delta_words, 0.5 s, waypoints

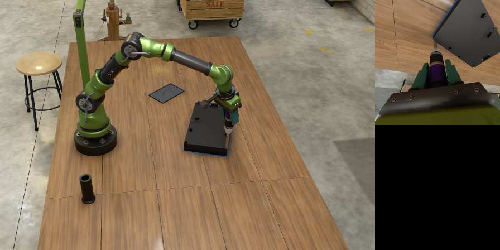R 188 957 1297, 22 96 19, -62 -1 78, 40. Camera 1902, 2 61 79, 100 -3 0

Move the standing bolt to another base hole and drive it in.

R down 6 tipaway 0 close 10
